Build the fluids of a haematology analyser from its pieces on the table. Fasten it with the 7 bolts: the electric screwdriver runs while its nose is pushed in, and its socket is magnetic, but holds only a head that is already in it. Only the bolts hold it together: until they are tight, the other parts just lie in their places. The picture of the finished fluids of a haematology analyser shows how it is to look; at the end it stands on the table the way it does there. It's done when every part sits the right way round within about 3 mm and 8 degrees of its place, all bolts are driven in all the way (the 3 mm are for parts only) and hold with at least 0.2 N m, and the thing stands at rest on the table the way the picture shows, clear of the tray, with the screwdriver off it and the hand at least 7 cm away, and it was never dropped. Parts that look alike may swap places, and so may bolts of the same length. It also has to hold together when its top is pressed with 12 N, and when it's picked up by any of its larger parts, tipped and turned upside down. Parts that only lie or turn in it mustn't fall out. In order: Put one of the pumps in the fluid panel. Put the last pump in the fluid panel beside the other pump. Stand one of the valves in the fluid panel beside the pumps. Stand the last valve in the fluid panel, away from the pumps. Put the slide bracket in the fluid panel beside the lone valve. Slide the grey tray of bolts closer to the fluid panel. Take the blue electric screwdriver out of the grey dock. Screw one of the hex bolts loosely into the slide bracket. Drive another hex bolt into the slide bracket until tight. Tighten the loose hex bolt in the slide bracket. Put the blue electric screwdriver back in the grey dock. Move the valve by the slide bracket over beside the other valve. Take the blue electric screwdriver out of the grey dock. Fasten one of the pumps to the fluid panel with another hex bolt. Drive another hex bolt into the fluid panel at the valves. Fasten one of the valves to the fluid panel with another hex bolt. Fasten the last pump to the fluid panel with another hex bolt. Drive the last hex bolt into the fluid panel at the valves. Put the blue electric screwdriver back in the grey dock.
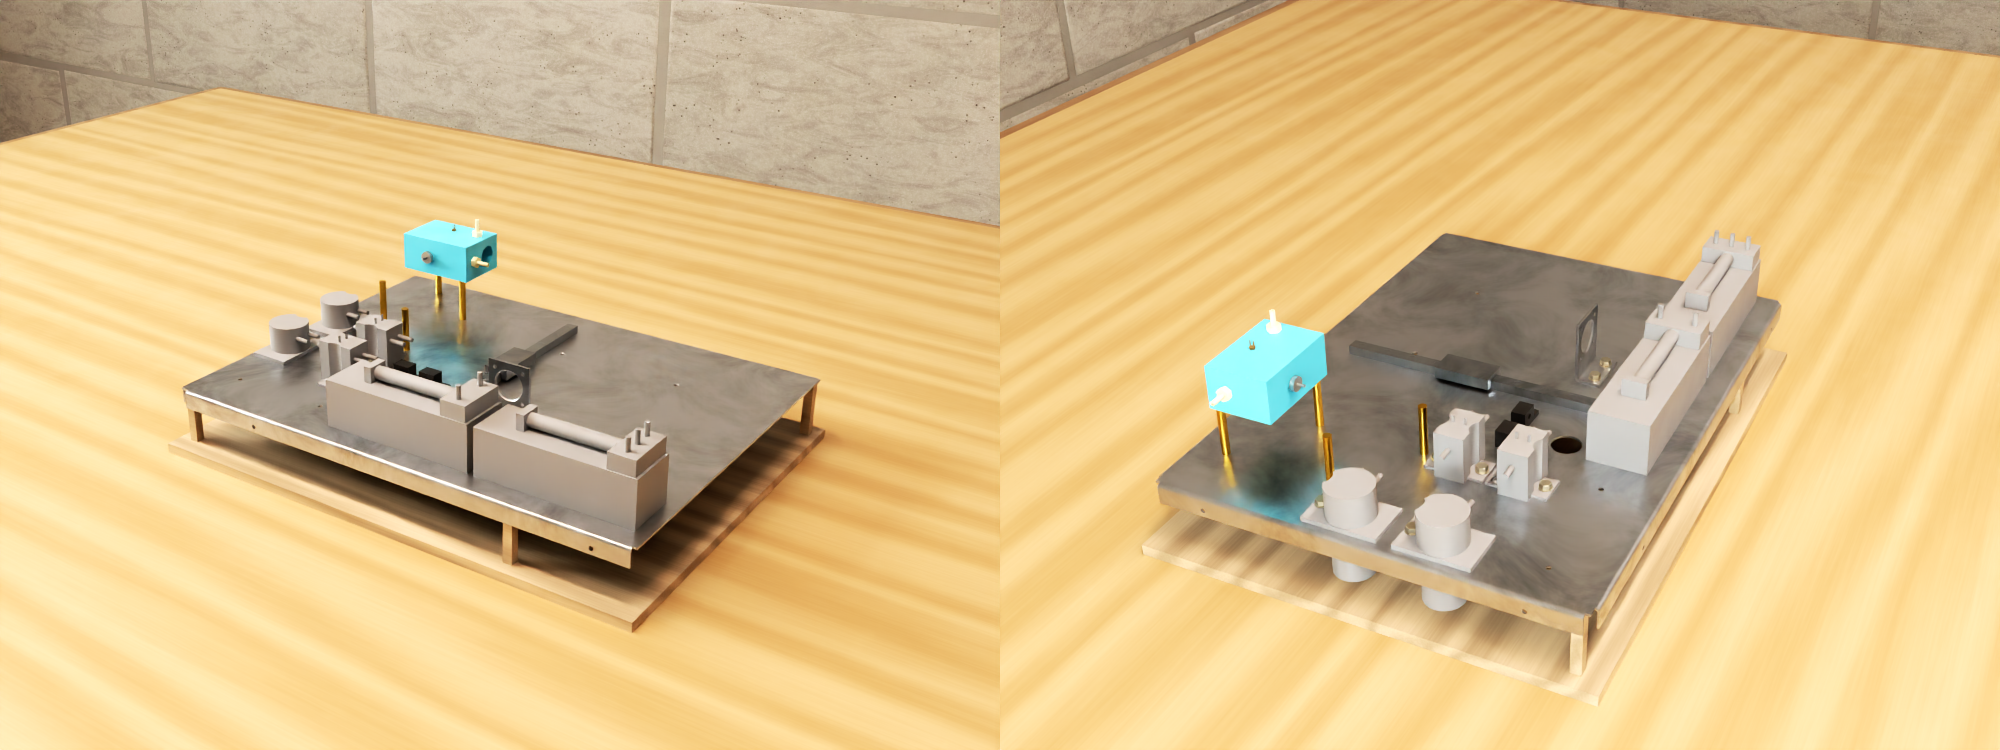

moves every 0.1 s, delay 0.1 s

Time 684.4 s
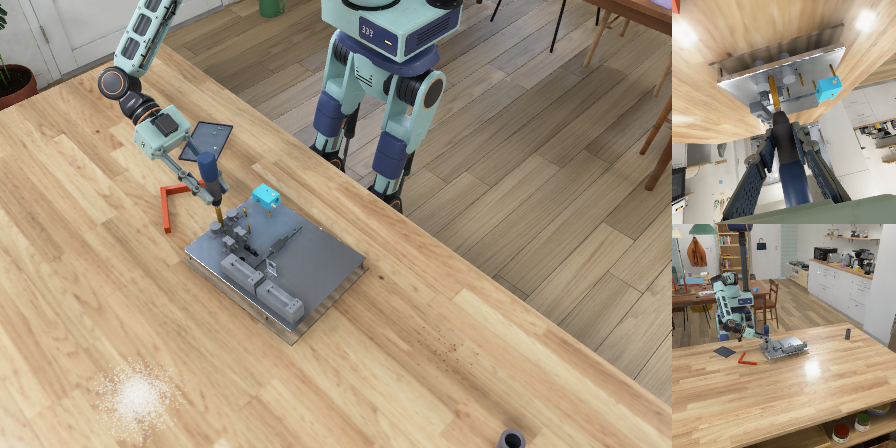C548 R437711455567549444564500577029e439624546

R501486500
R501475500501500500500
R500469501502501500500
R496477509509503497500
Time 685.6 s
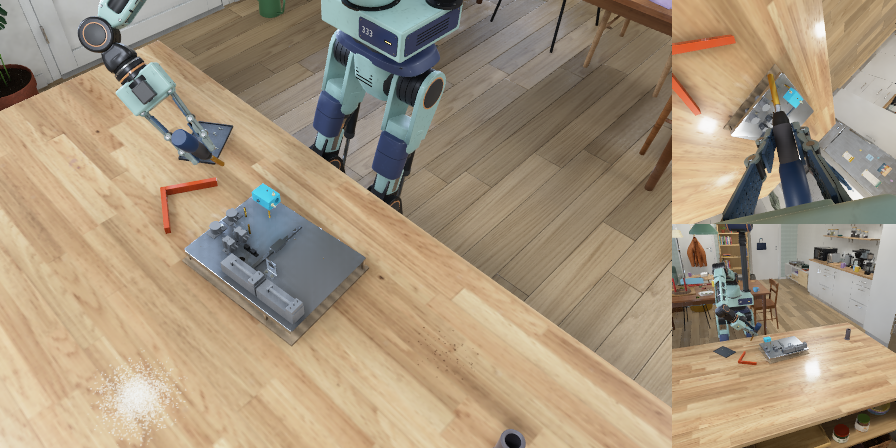C548 R428701476560572465580449533029e446604544

R486506527524516498500
R487505527524517499500
R487504528524517500500
R488505528523517501500e508498489
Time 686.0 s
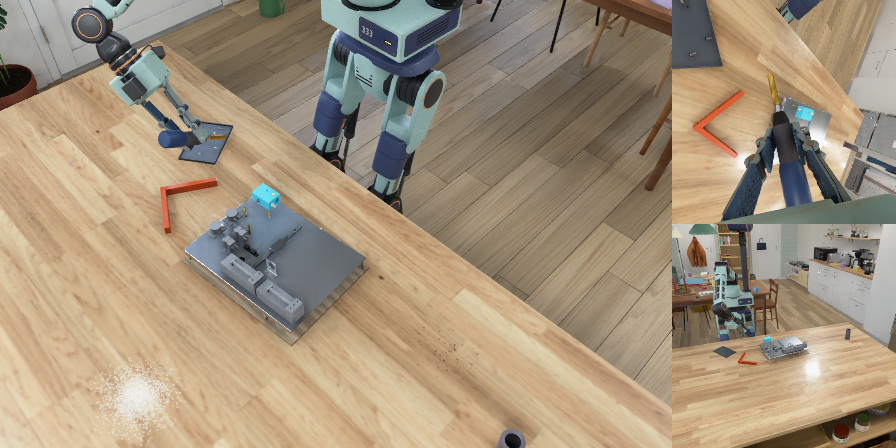C548 R422704487556579477581442496029e448603542

R487506529523518501500
R487506529523518502500
R487506528522518503500
R487506528522519505500
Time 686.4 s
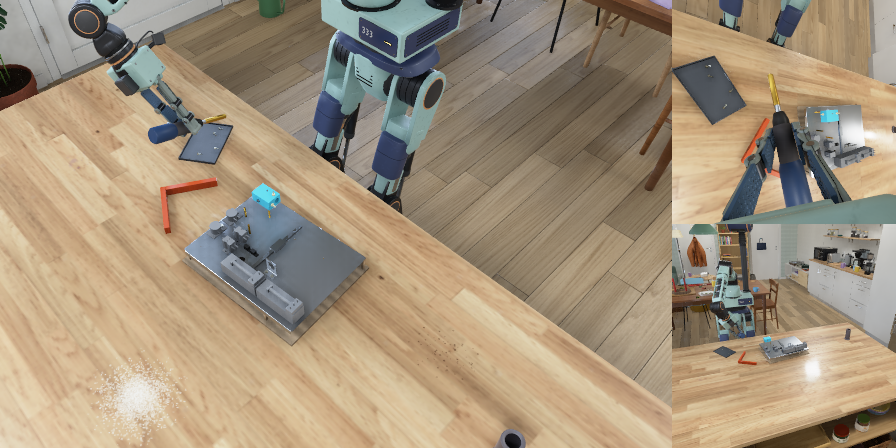C548 R416707501550587494574454451029e451604537

R487506528522519506500
R488508529522519506500
R488509529521520507500
R488509529520520508500
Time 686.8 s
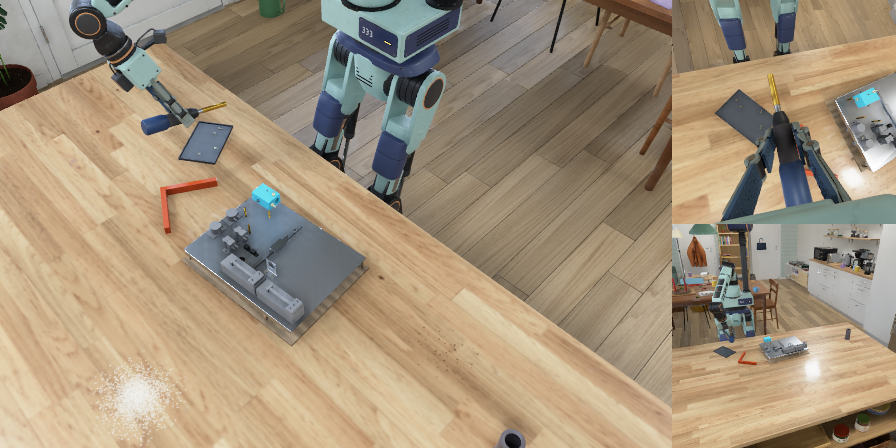C548 R410710514543590509557481420029e453606533

R488508529520520509500
R487508528520519510500
R486509528519519511500
R487509528519519512500
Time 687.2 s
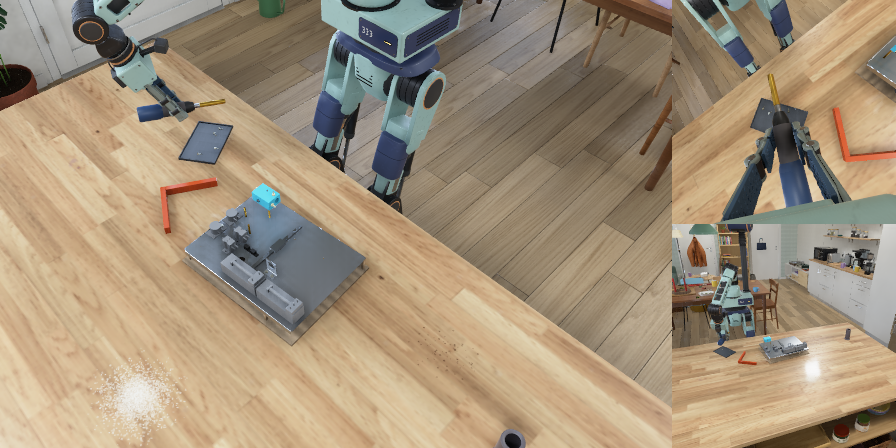C548 R405714525536590523534510407029e454608530

R488509527518519513500
R488510527518519514500
R488511528517519515500e505520486
R487512528517519516500
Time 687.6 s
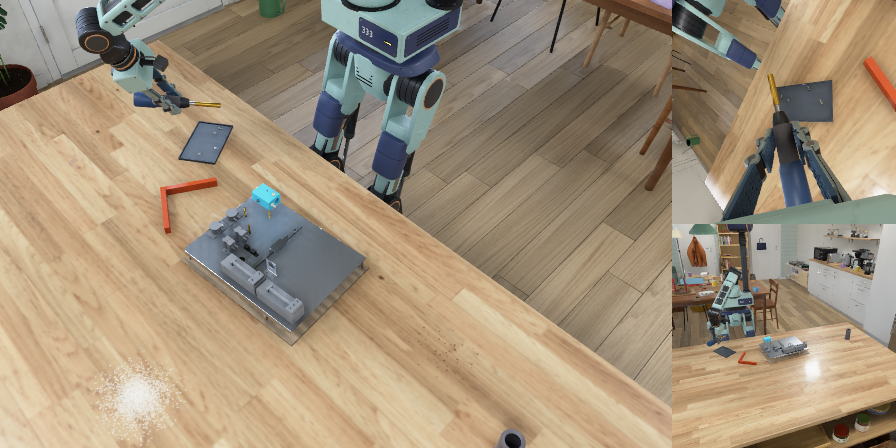C548 R399719538527587540497542410029e456617524

R488512525516517515500
R491515520512513512500
R494520514508508509500
R497518507504504505500
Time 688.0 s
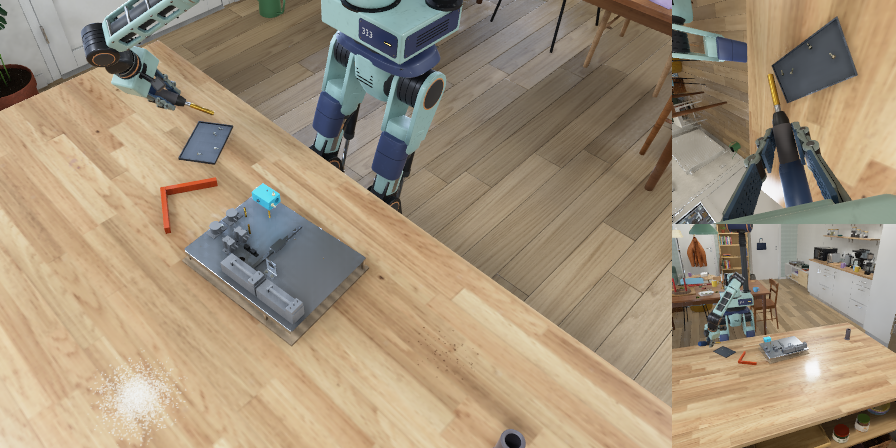C548 R394726549521583552467556424029e456627521

R499513502
R500506500
R500502499
hold
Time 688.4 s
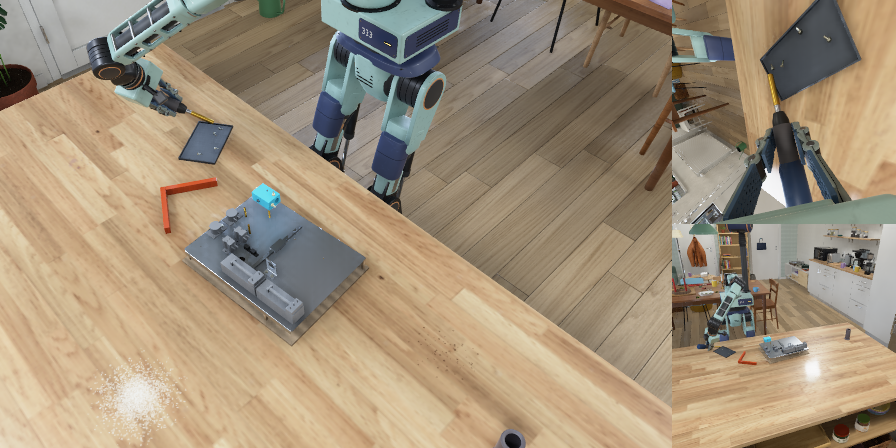C548 R394731550520582553464557426029e456630521

hold
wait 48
R502502501
R503506501500501500500
R504508501500502500500
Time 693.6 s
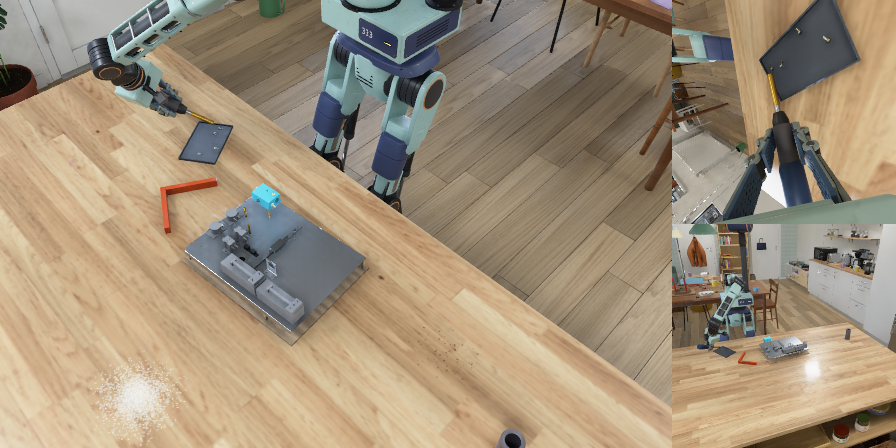C548 R394732550520582553464557426029e456630520

R504508501501502500500
R505506501
R505503500500501501500
R505500499
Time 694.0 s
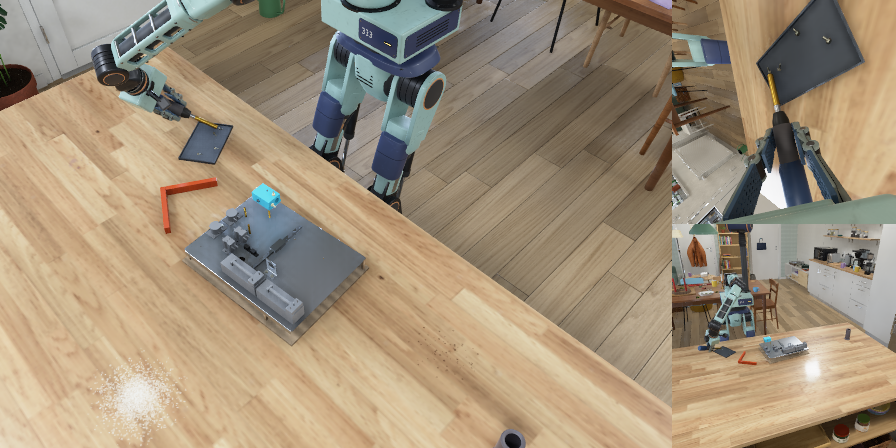C548 R396735550522582553462557427029e456632520

R506500498
R508500497
R510500498
R509500495500496500500
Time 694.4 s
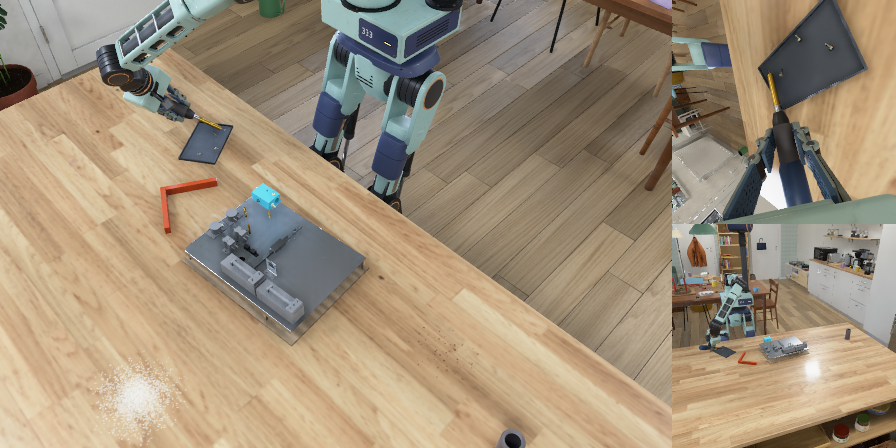C548 R399735550522582553461557427029e458630518

R507500491500491500500
R504499488500487501500
R503499487500486501500
R503500485500485500500
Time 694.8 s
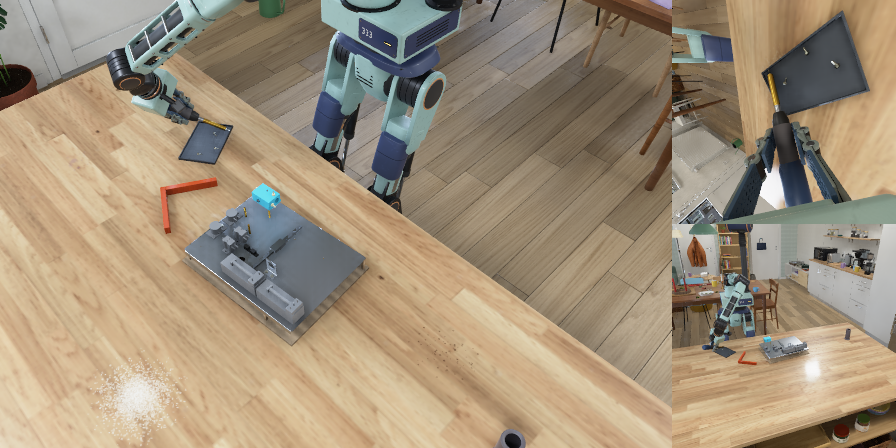C548 R401735546513582555472557422029e465626513

R504500485500485499500
R505500485500485500500
R506500486500486500500
R506500486500486500500
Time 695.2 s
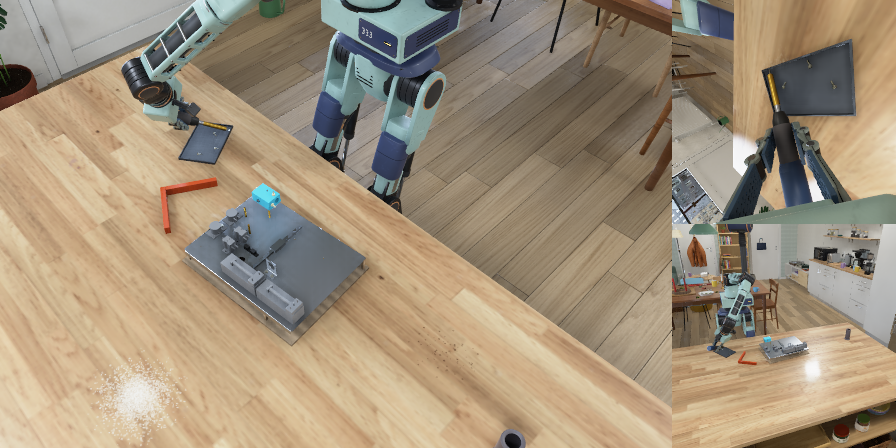C548 R402735540501582557489557419029e471624509

R507500486500486499500
R508500486500486499500
R509500487499486499500
R509500487499486499500e520492491
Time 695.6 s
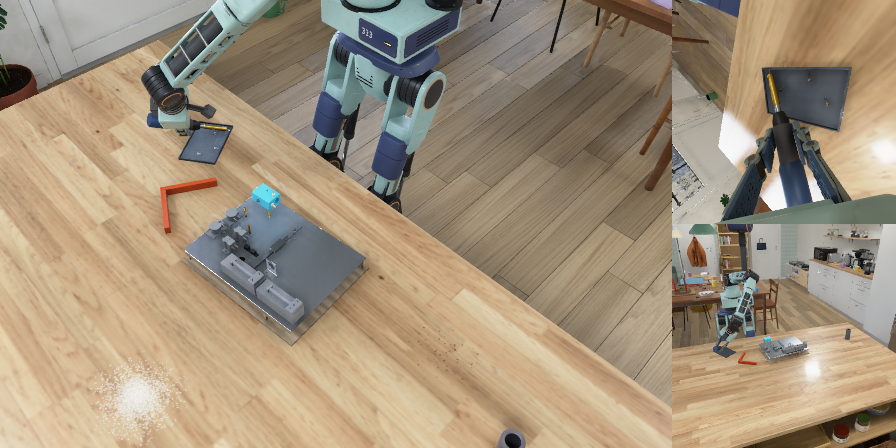C548 R405735534486582556511557419029e482619504

R510500488500486499500
R511500488500486499500
R512500489500486499500
R513500490500486499500
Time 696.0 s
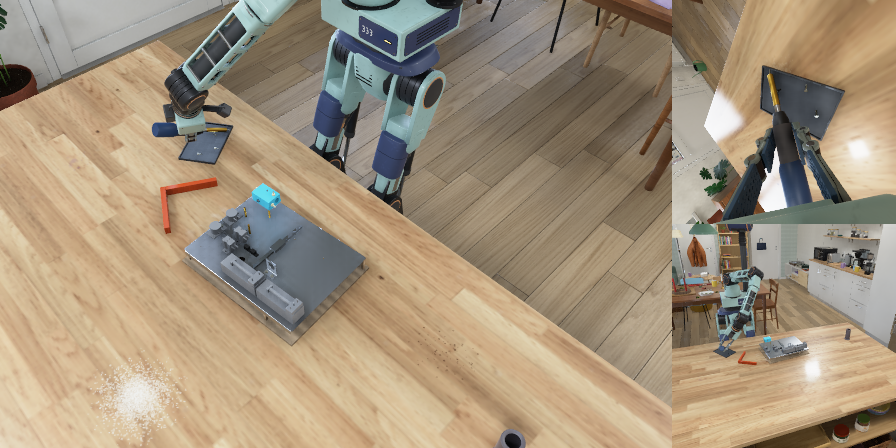C548 R408735529473582551529557423029e491616501

R513500491500486499500
R512500494500488499500
R510500498500491499500
R506500501500495499500
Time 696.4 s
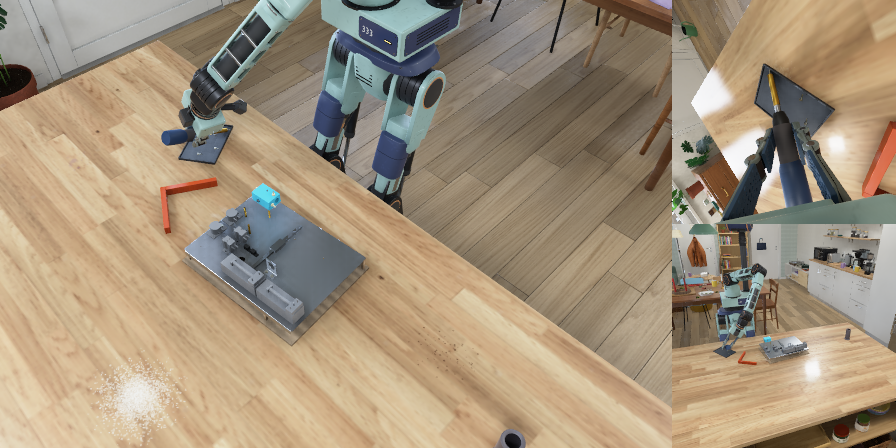C548 R413735526464582545544557431029e497613500

R502501504
R501501504501499500500
R502501501500498500500
R503500499500497500500
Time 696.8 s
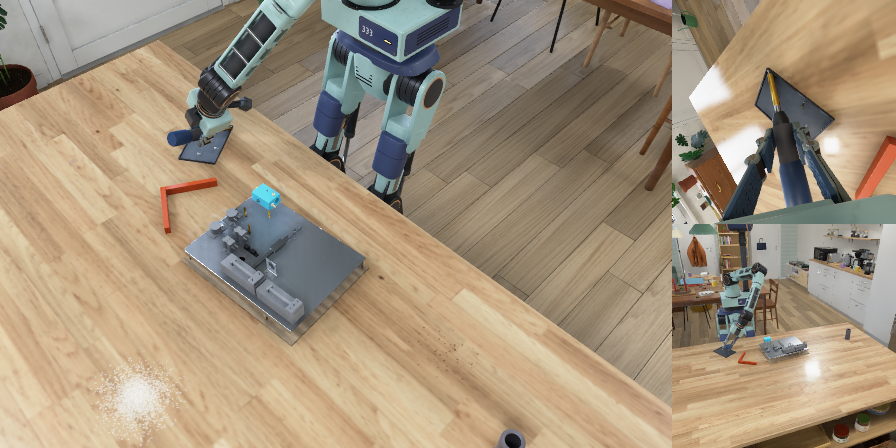C548 R415736526463582544548558434029e499612500

R503500499500496500500
R504500500500496500500
R504500500499497500500
R504500500500497500500
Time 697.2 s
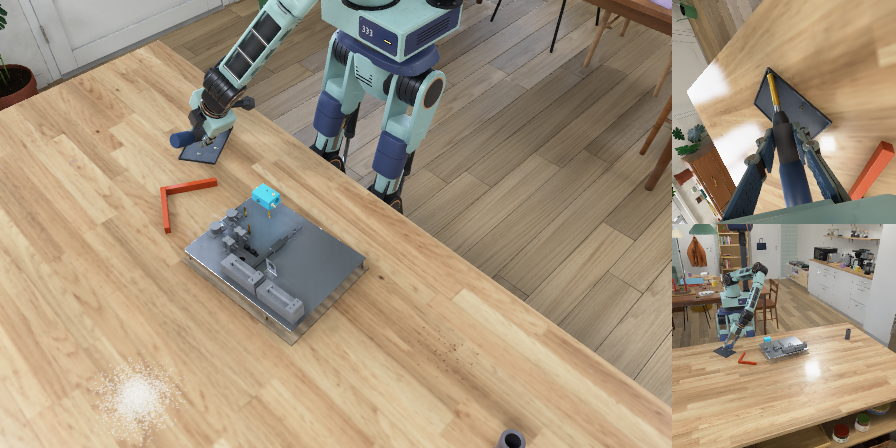C548 R416736526460582542552557437029e501611500

R504500500500497500500
R504500500500497500500
R504500501499497499500
R503501502498496496500
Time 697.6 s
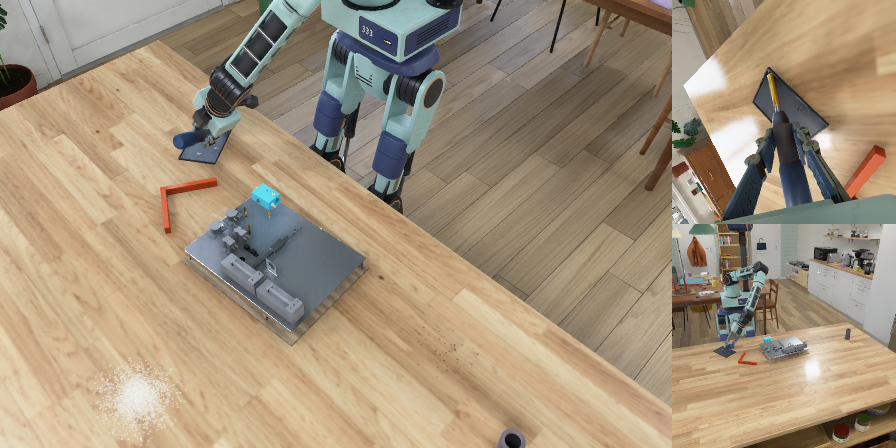C548 R417736525458582539555557440029e502610500

R502501503496496492500
R501501504495496490500
R501501504494495488500
R501501503493494487500
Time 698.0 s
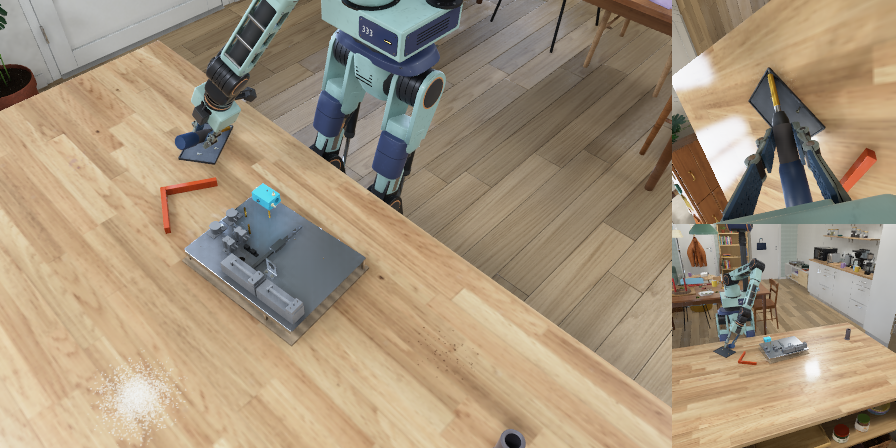C548 R417736525465588532566548442029e491600507

R501501503493494487500
R501501503493494487500
R501500502493494487500
R501500502493494487500
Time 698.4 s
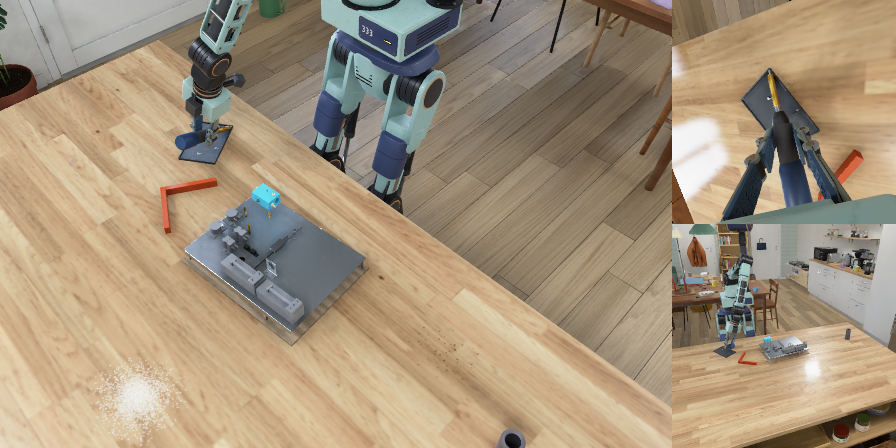C548 R417736526477595522577531445029e477593518

R501500502493495487500
R501500502493495487500
R502500501493494487500
R502500501493494487500
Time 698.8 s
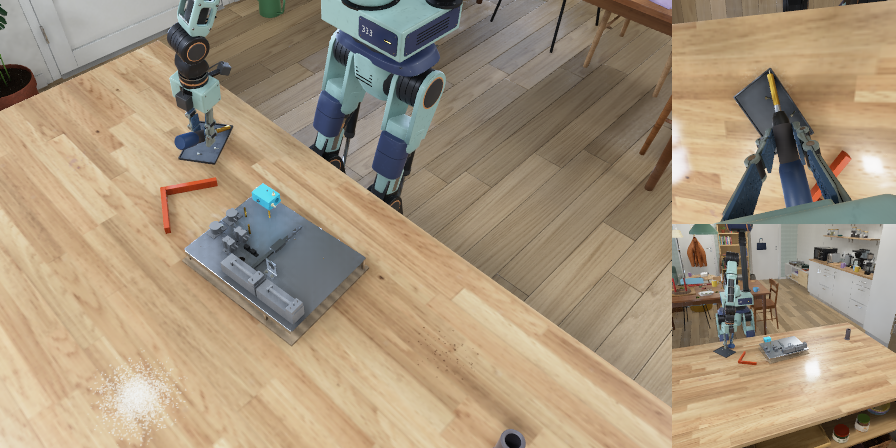C548 R417736526496599511587509452029e459590538

R501500501492495488500
R500500501492495488500
R500500501493494487500
R500501500493494487500
